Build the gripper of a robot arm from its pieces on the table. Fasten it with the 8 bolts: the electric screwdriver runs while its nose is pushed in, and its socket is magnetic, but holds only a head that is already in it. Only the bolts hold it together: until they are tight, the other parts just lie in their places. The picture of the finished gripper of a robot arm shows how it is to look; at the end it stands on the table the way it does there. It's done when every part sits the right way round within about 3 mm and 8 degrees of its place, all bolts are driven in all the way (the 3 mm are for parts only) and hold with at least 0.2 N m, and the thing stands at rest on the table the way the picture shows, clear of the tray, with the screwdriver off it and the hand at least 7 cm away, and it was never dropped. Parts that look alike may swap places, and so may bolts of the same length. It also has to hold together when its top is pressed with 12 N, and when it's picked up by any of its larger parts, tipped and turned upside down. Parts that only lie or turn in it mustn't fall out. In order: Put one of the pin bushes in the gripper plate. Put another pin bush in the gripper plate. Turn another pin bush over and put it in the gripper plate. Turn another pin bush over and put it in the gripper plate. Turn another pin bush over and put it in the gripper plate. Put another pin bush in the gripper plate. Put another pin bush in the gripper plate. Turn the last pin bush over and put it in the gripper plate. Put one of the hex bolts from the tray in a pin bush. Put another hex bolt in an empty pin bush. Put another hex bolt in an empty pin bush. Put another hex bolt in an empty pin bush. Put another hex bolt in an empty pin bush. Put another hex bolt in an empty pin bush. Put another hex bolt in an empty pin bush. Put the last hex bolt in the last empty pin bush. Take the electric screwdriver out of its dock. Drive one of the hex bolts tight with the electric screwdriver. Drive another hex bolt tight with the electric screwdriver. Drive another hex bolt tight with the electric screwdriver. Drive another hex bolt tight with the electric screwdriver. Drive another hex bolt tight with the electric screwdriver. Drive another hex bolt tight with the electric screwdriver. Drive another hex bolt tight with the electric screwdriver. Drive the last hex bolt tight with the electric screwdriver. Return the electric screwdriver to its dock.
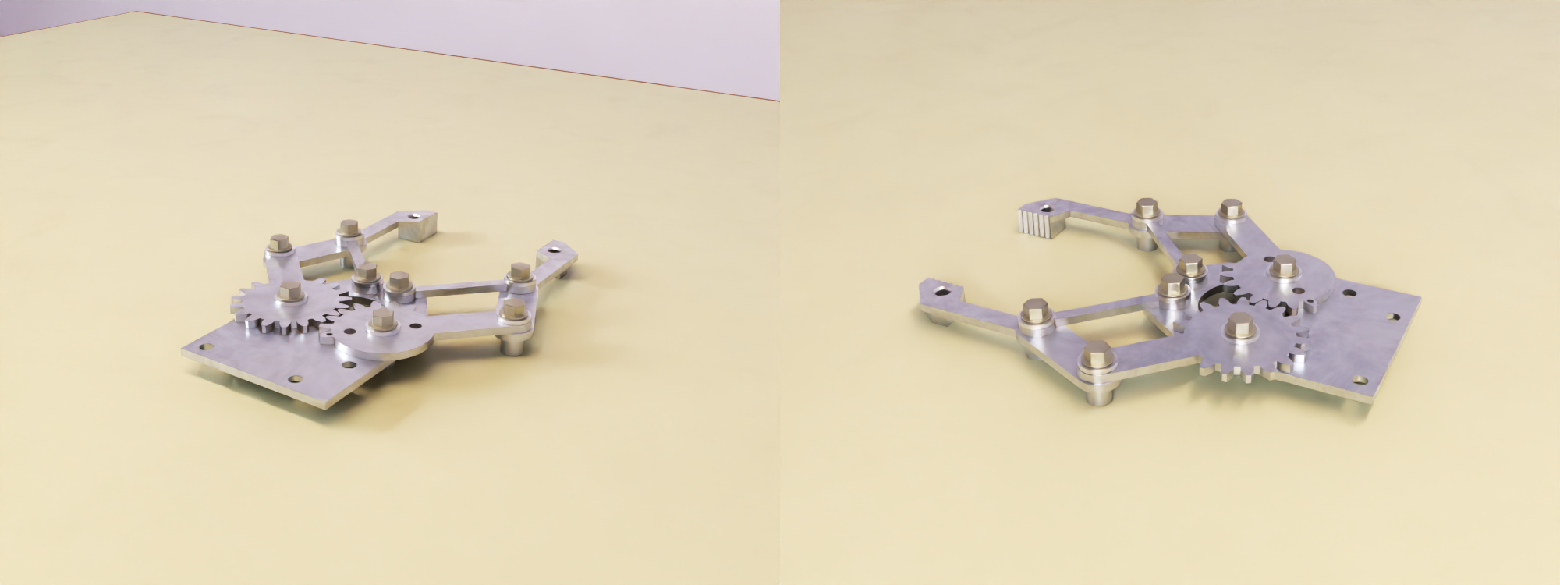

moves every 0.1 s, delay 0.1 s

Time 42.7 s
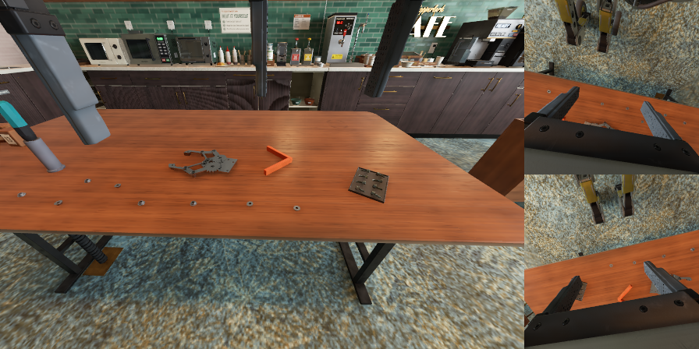C537 R514510300500600500400500504110e576488282 L447516285500600500400500504110e393479241 E502537

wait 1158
R500499500 L500499500
R500495500 L500495500
R500489500e500488500 L500489500e500488500
R500483500e501480501 L500483500e499480500
R500477500e502475501 L500477500e499474501
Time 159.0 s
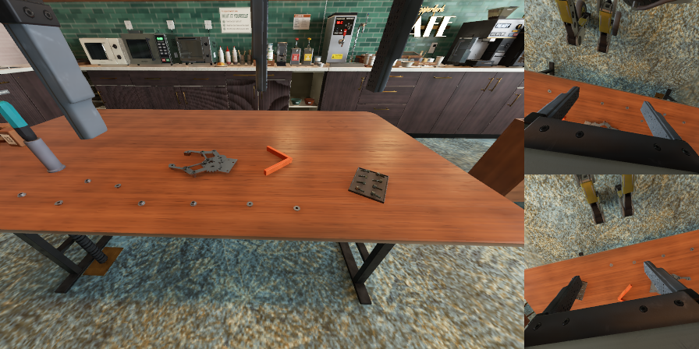C537 R514509300500600500400500504110e575486282 L447515285500600500400500504110e393477241 E502537

R500474500e501473501 L500474500e499472501
R500470500e501469501 L500470500e499468501
R500467500e501465502 L500467500e498464501
R500466500e502463504 L500466500e496460502
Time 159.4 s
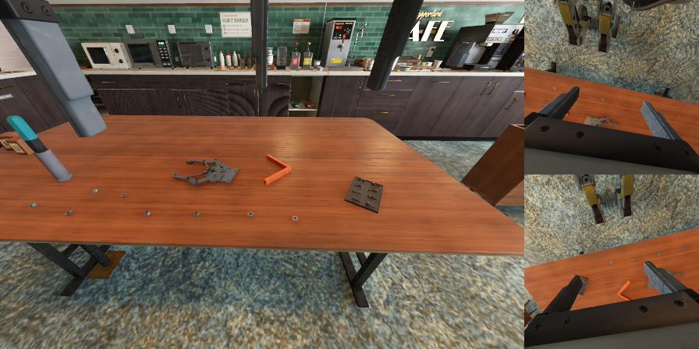C537 R514507300500600500400500504110e575485281 L447513285500600500400500504110e394476240 E502537

R499466499e504461506 L500467500e494458502
R500468500e505462509 L500468500e492456503
R500471500e507464512 L500471500e490456504
R500475500e507467515 L500476499e488458504
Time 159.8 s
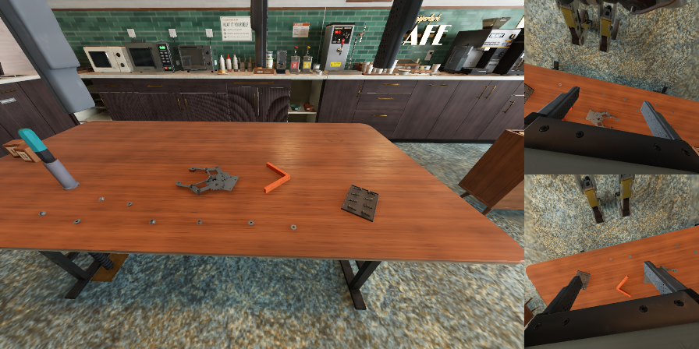C537 R514502300499600500400499504110e574483278 L447508285500600500400500504110e396476240 E502537

R500480500e508472516 L500481500e487462505
R500486500e508478516 L500487500e487468505
R500493501e507485515 L500493500e488476504
Re506491512 Le490484504
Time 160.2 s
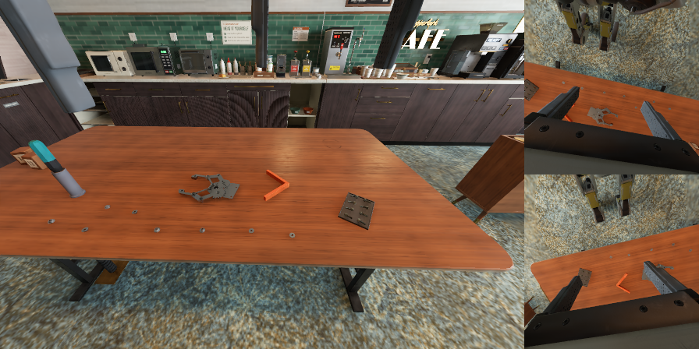C537 R514505300500600500400500504110e575484281 L447511285500600500400500504110e394476240 E502537

hold
hold
hold
L500499500
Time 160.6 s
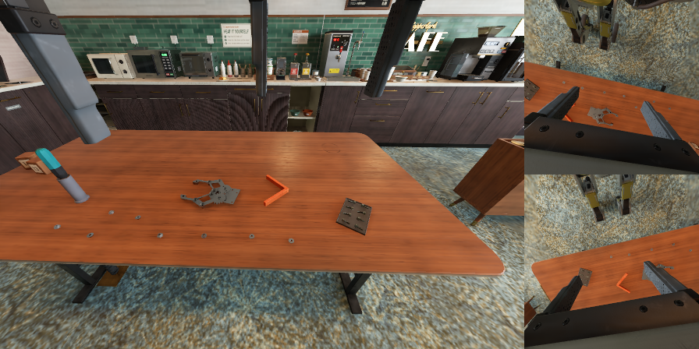C537 R514509300500600500400500504110e576488282 L447515285500600500400500504110e393478241 E502537

hold
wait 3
B500500501
R498500500 L499500499 B500500505
R496500500500499500500 L497500498500499500500 B500500512
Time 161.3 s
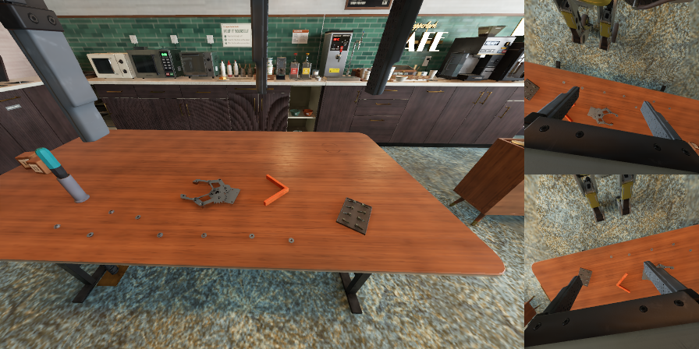C537 R514509300500600500400500504110e575488282 L447515285500600500400500504110e392478241 E502537

R493500501500498500500 L494500496500498500500 B500500519
R491500501500497500500 L493500495500497500500 B500500526
R491500501500497500500 L493500494500497500500 B500500532
R492499501500497500500 L493499494500497500500 B500500538
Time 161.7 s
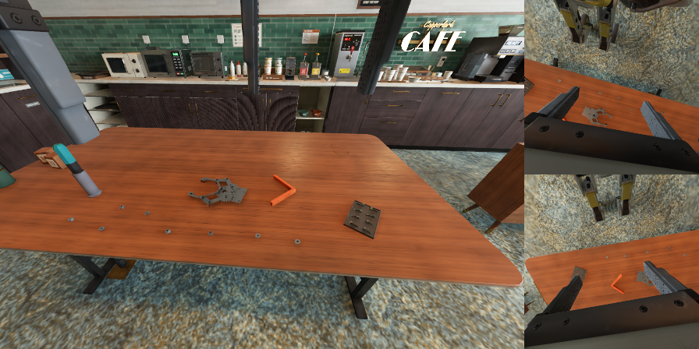C537 R511509300500600500400500500110e572488283 L444515283500600500400500500110e391480239 E502537

R492499501500497500500 L493499495500497500500 B500500544
R491500501500497500500 L493500495500497500500 B500500550
R492500501500497500500 L494500495500497500500 B500500555
R492500500500497500500 L494500495500497500500 B500500560
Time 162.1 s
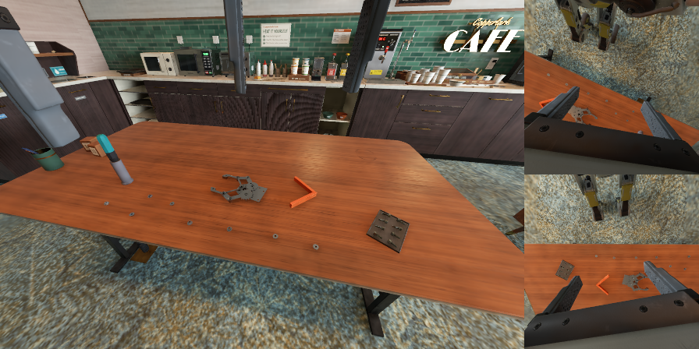C537 R507509301500600499400500495110e569487284 L442515280500600500400500495110e388482237 E502537

R493500500500498500500 L495500495500498500500 B500500565
R493500501500498500500 L495500495500498500500 B500500569
R494500501 L496500495500498500500 B500500572
R495500500500498500500 L496500496500498500500 B500500575
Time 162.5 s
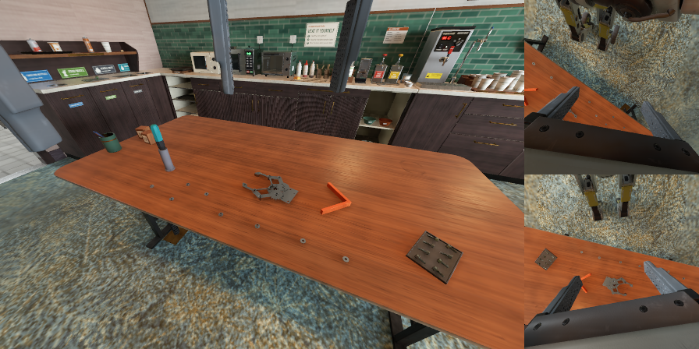C537 R504509301500600499400500492110e566487284 L440515278501600500400501492110e386484235 E502537

R496500500 L497499497 B500500578
R496500500501499500500 L497499497500499500500 B500500581
R496500500501499500500 L497500497 B500500583
R497500499500499500500 L498500497500499501500 B500500584
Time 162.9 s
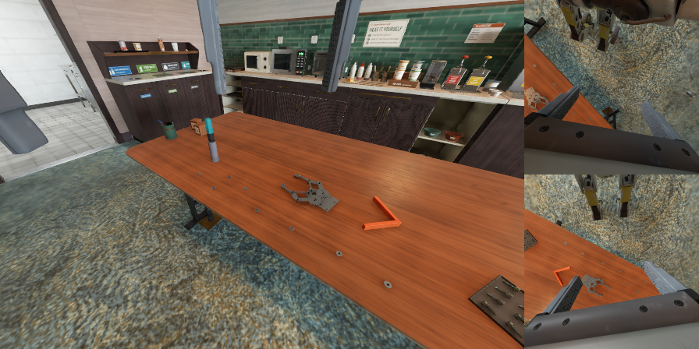C537 R502509301500600500400500490110e564487285 L438515277501600500400501490110e385485234 E502537

R498500500 L499500499 B500500584
R499500500500499500500 L500500500500499500500 B500500583
B500500583
B500500582
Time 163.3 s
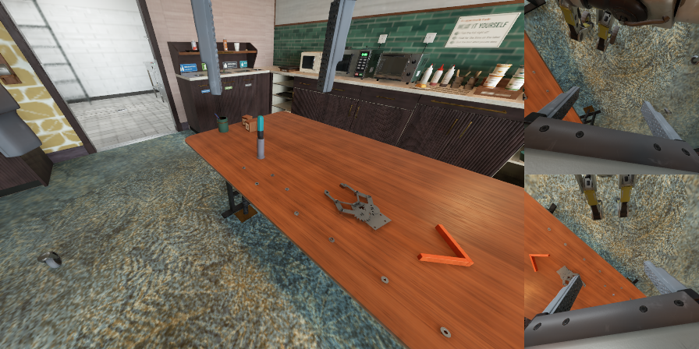C537 R502509301500600500401500489110e561487287 L438515277500600500401500489110e385485230 E502537

R501500500 B500500581
R502500500500501500500 L501499501500501500500 B500500579
R503500500 L502499502 B500500576
R504500499500501500500 L503500502500501500500 B500500573
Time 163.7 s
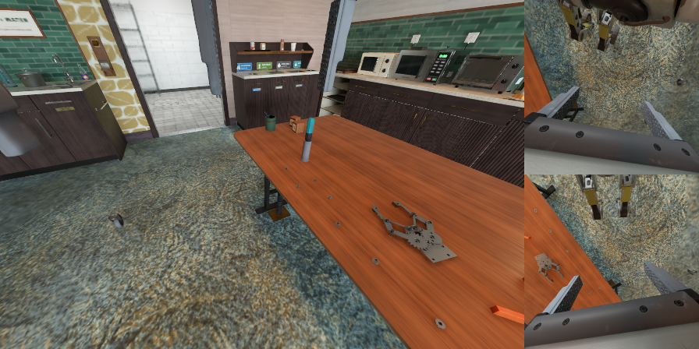C537 R502509301500600500401500490110e562487287 L438515277501600500401501490110e385485231 E502537

R504500499500501501500 L503500502 B500500569
R504499500500502501500 L503500503500502501500 B500500565
R505500500500502500500 L504500504 B500500560
R506500500500502500500 L504500504500502500500 B500500555
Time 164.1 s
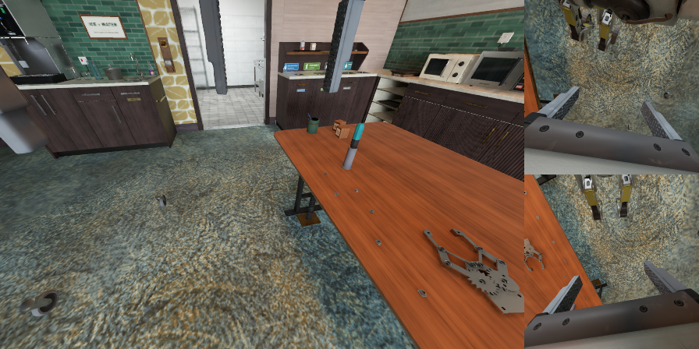C537 R504509301500600500400500492110e565487286 L439515278500600500400500492110e386484233 E502537

R507500500500502500500 L505500504500502500500 B500500550
R507500499500502500500 L505500504500502500500 B500500545
R507500499500502500500 L506500505500503500500 B500500539
R508500500500503500500 L506500505500503500500 B500500533
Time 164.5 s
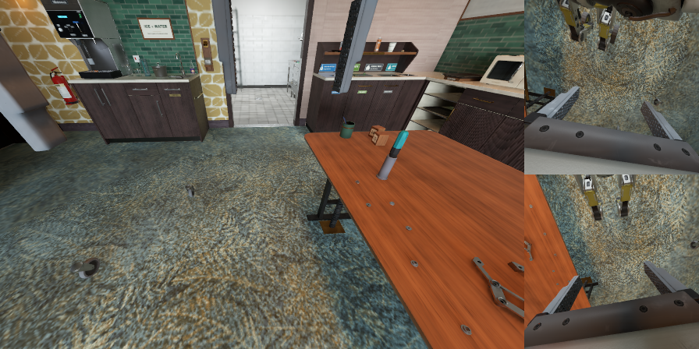C537 R507509301500600500400500495110e569488284 L442515280500600500400500496110e388482237 E502537

R509500500500503500500 L506500505500503500500 B500500526
R509500499500503500500 L507500506500503500500 B500500519
R508500498500503500500e509497497 L507500506500503500500 B500500513
R509500499500503500500 L507500506500503500500
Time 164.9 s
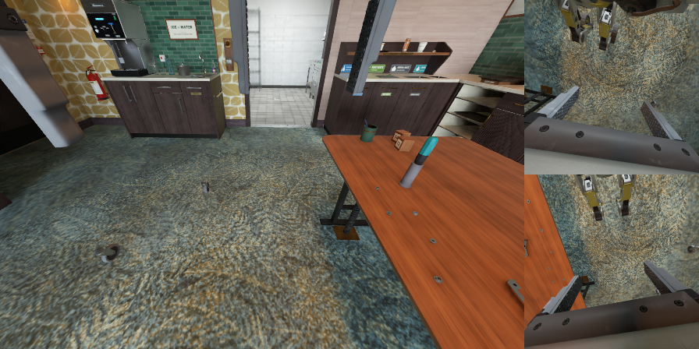C537 R510509300500600500400500499110e572488284 L444515282500600500400500500110e391480239 E502537

R509500499500503500500 L507500505500503500500 B501500499
R510500499500503500500 L508500506500503500500 B502500493
R509500498500503500500 L507500506500503500500 B504500486
R509500498500503500500 L507500505500503500500 B506500479
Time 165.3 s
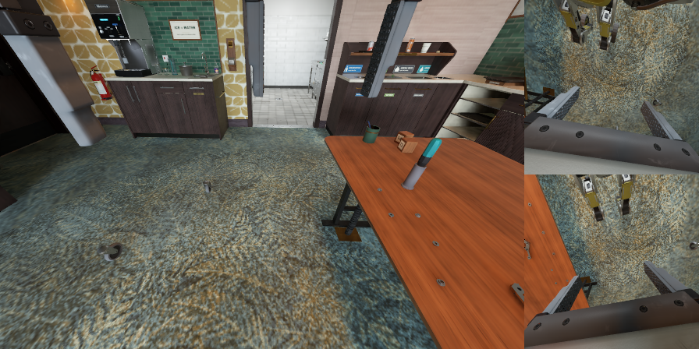C537 R514510300500600500400500504110e577488282 L447516285500600500400500504110e393478243 E502537

R509500499500503500500 L507500505500503500500 B508500472
R509500499500503500500 L508500506500503500500 B510500466
R509500498500503500500 L508500506500503500500 B512499460
R508500498500503500500 L507500505500503500500 B514499454
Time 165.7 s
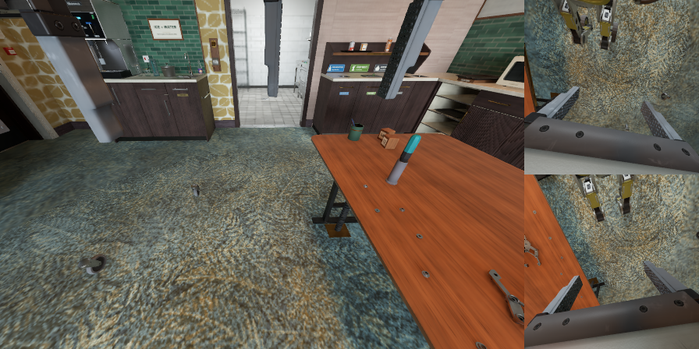C537 R519510299500600500400500509110e580489281 L451516287500600500400500510110e396476244 E502537

R508500498500503500500e507498495 L507500504500502500500 B515499449
R507500498 L506500504500502500500 B516499444
R507500498499502500500 L506500504500503500500 B518499438
R507500499499503500500 L506500504 B519499434
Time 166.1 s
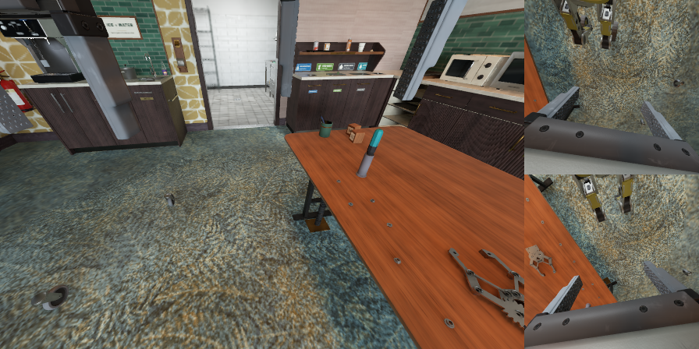C537 R522510298500600500401500513110e583489280 L454516289500600500401500513110e398475246 E502537

R506500499500503500500 L506500504500502500500 B520499430
R505500498 L505500503500502500500 B521499426
R505499498500501500500 L504500502500502500500 B522499423
R505500499500502500500e504498496 L504500503 B523498421
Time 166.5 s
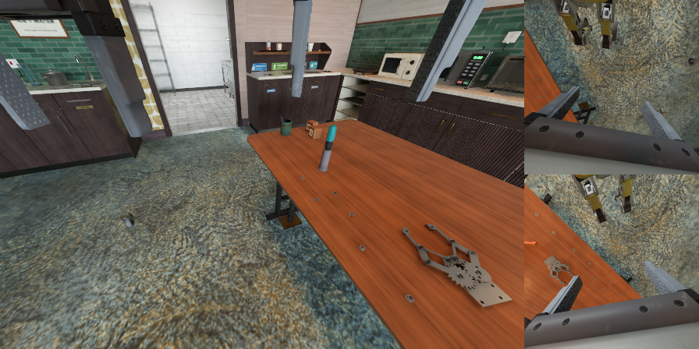C537 R524510297500600500401500516110e587489277 L456516290500600500401500516110e401474252 E502537

R504500499 L504500502500501499500 B524498419
R504500499500501500500 L504500501500501500500 B524498417
R502500499 L502500501500501500500 B524498416
R501500499 B524498416
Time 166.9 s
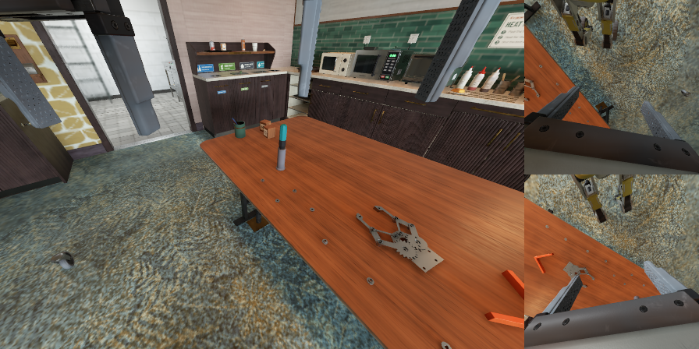C537 R525510297500600500402500518110e586489277 L457516291500600500402500518110e401474248 E502537

R501500499 B525498417
L500500500 B524498417
R500500500 B524498418
R499500500 L500500499 B523499420
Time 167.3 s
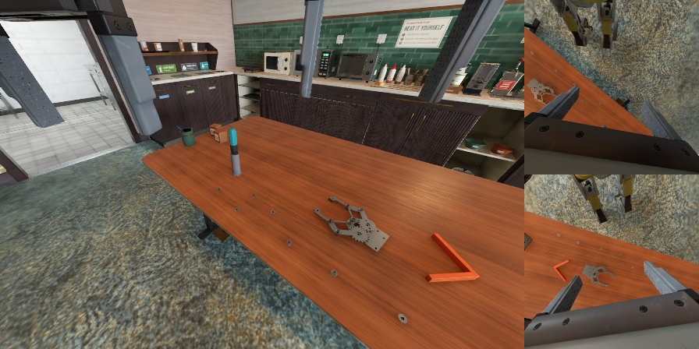C537 R526510296500600500402500518110e586489277 L457516291500600500402500518110e401474248 E502537

R498500501 L498500499 B522499422
R497500501 L497500498 B522498425
R498500500500499500500 L498500498500499500500 B521498429
R497500501500498500500 L498500498500498500500 B520499433
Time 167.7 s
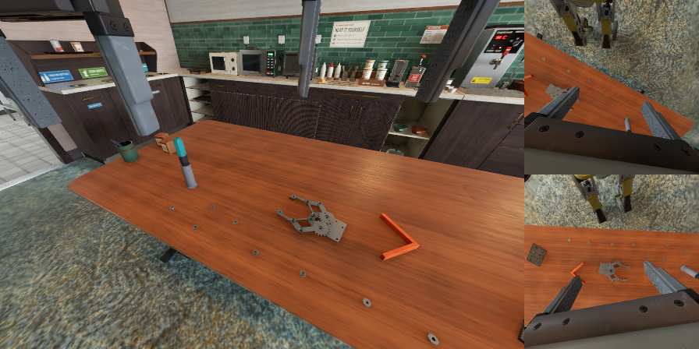C537 R525510297500600500402500518110e587489277 L456516291500600500402500518110e401474252 E502537

R495500501500498500500 L496500497500498500500 B518499437
R494499501500498500500 L494500497500498500500 B517499441
R495499502500498500500 L495500497500498500500 B515499446
R495500502500498500500 L495500497500498500500 B514500452
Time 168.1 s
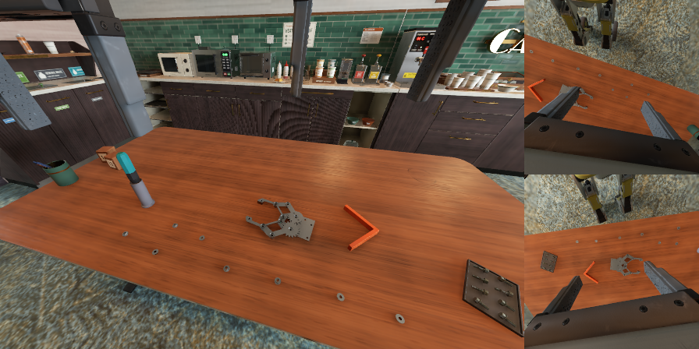C537 R523510297500600500401500515110e585488278 L455516290500600500401500515110e399475249 E502537

R494500501500498500500 L494500496501498500500 B512500458
R492500501500498500500 L494500495501498500500 B511500464
R493500502500497500500 L494499495500497500500 B509500470
R493500502500497500500 L494499496500497500500 B507500476
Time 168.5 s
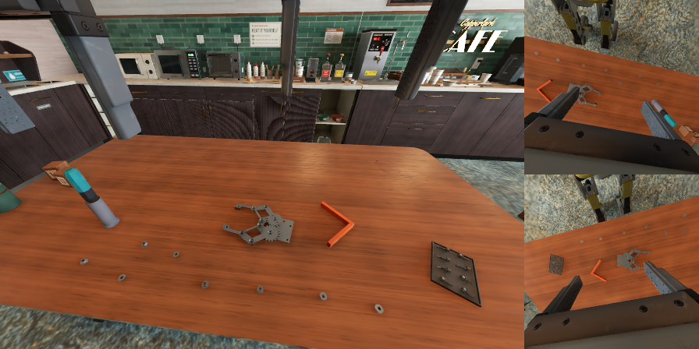C537 R520510298500600499401500511110e581488280 L452516288500600500401500511110e397476246 E502537

R492500502500497500500 L493500495500497500500 B505500483
R491500501500497500500 L493500494500497500500 B503500490
R491500502500497500500 L493500495500497500500
R492500501501497500500 L493500495500497500500
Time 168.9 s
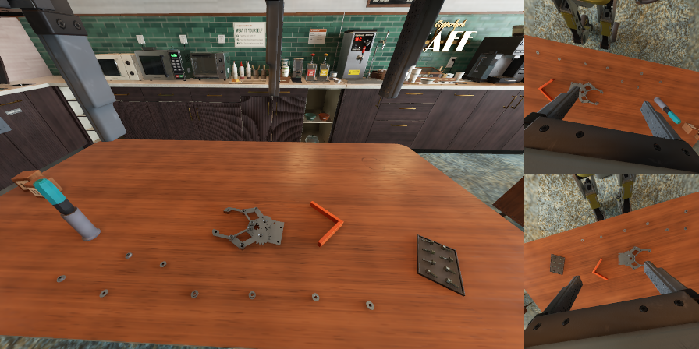C537 R516510299500600499400500507110e577488281 L449516286500600500400500507110e394477242 E502537

R494500501 L495500496
R497500501500499500500 L497500498500499500500
R499500501
hold
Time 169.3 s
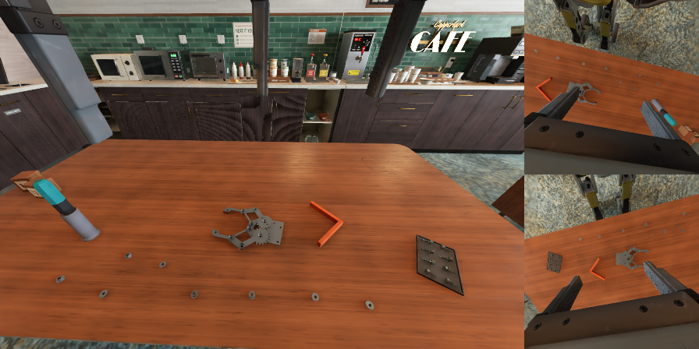C537 R514510300500600500400500504110e576488282 L447516285500600500400500504110e393478241 E502537

hold
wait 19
E503507
E511526
E520550
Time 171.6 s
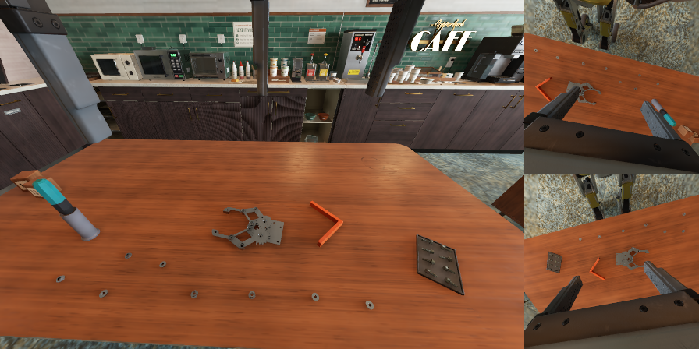C539 R515509300500600500400500505110e577487281 L448515286500600500400500505110e393478243 E503538

E525562
E520552
hold
hold
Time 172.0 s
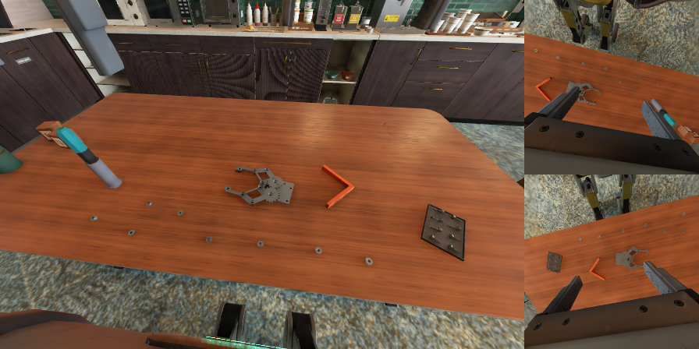C551 R521504301500600500401500514110e581482277 L453510293500600500401500514110e395473254 E507550

hold
hold
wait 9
L499500500
L498500501500498500500
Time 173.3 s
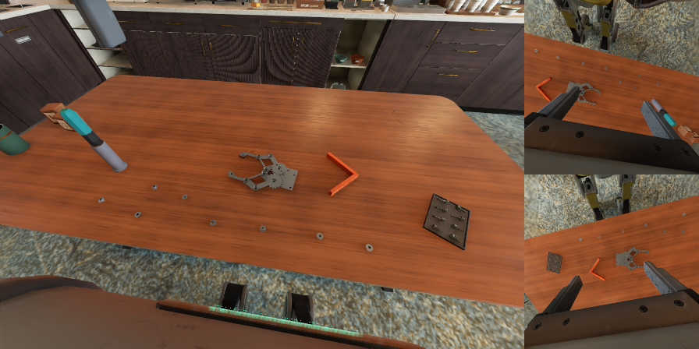C552 R522504301500600499401500515110e582482277 L454510293500600500401500515110e395473256 E508552

L496499501501497499500
L493499502501495498500e495502493
L490499502501493498500
L488498503502491498500e493505490
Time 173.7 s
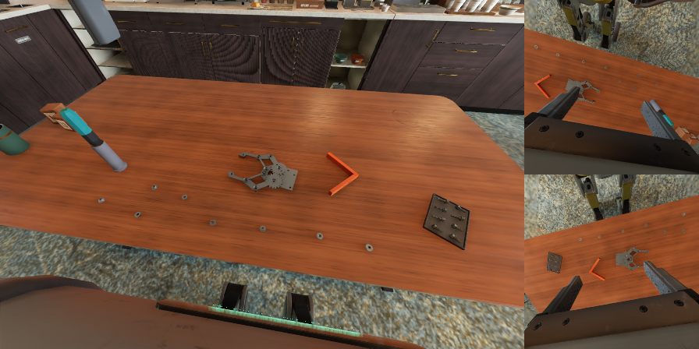C552 R522504301500600499401500515110e582482277 L451510294503600502400502507110e393474254 E508552

L485498504502490497500e492506488
L483498503502489496500
L481499503502487496500e490509486
L480500503501486496500e490509484
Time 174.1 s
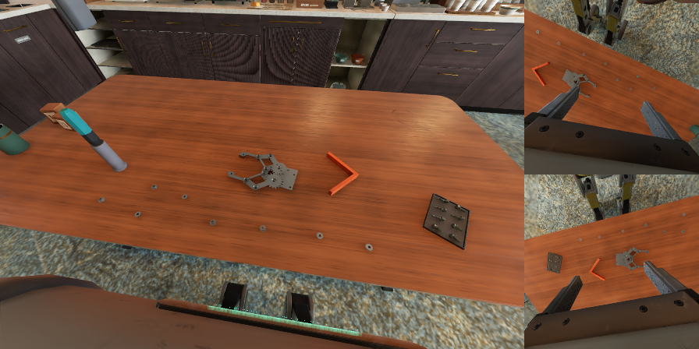C552 R522504301500600499401500515110e582482277 L445509295507600505401507493110e388477248 E508552

L479500503501485494500e488512484
L477502503501484493500e487515484
L476504503501484493500e487518485
L476506503500484492500e486520486
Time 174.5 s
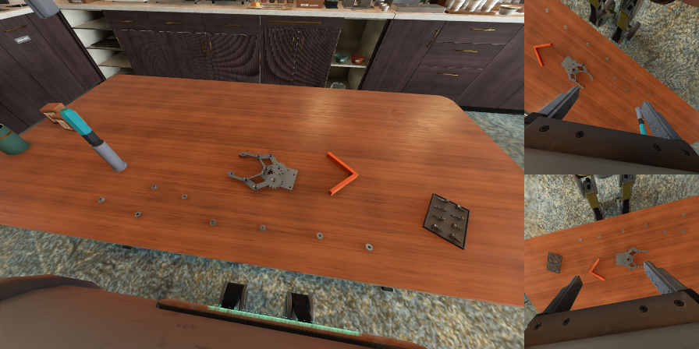C552 R522504301500600499401500515110e582482277 L435509297515599509406517470110e383484241 E508552

L477507503499483491500e486522487
L478510502499484491500e487524489
L480512503498485490500
L483514504497485490500e488527494
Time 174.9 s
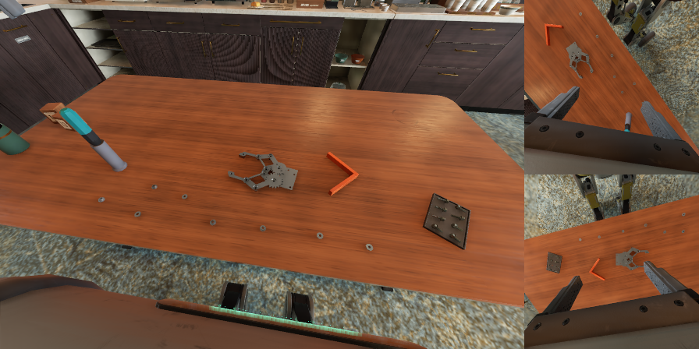C552 R522504301500600499401500515110e581482277 L424513298528595513422530446110e376495237 E508552

L486516505496486490500
L489518505495487490500
L493519506494488490500e490528504
L497520508494490490500e491529508
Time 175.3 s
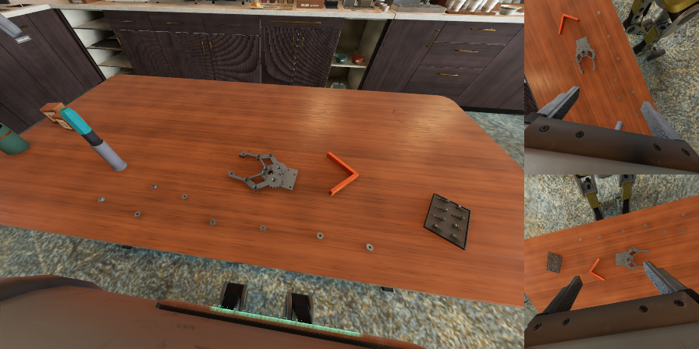C552 R522504301499600499401500515110e582482277 L419521301540591513440537429110e372507237 E508552

L502520509494492491500e494527512
L506520510493493492500e496525515
L509519511492494494500e497523519
L512517511492495495500e499520522
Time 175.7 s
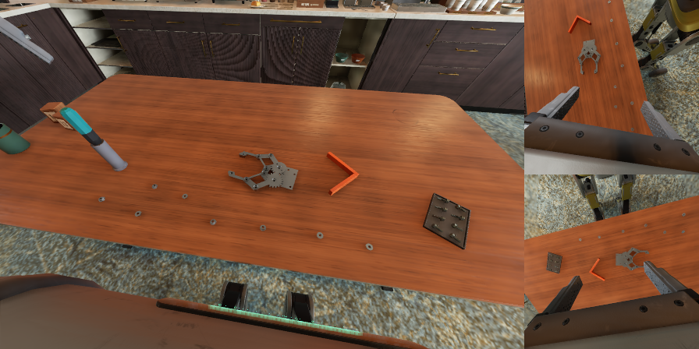C552 R522504301500600499401500515110e582482277 L422530305550586508453535419110e370518243 E508552

L515516511492496497500
L518515511492497499500
L519513510493498500500e503508525
L519512510493498502500e504503524
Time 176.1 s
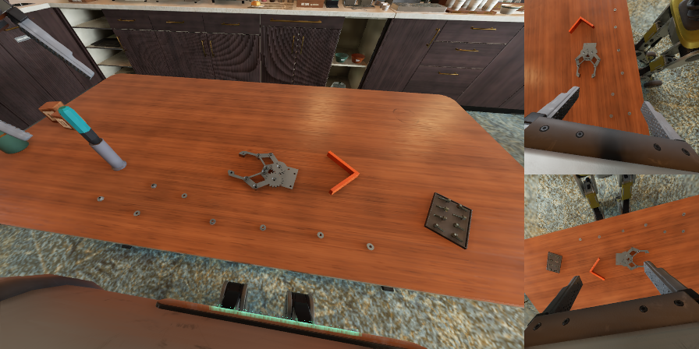C552 R522503301500600499401500515110e581481277 L429535310552585500458526413110e371523254 E508552

L519511509494498504500e505498523
Re500501500 L519510508494498505500e506495522
L517508507495497506500
L516502508495496509500e509485525
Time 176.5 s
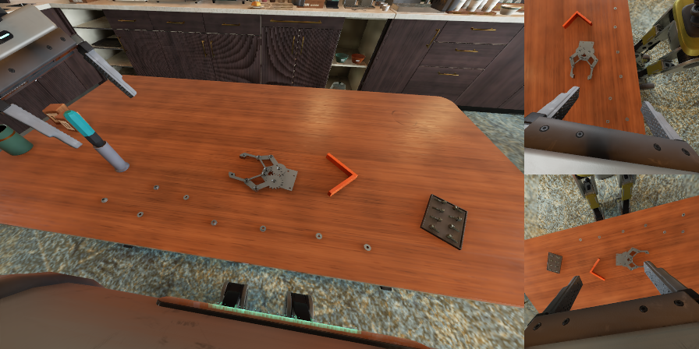C552 R522504301500600499401500515110e582482277 L436542313548588495459518411110e373525262 E508552

Re499499499 L517501509495495512500e510475525
L513505508497495512500
L507504507498495512500e509480516
L505502506498495511500e508477511
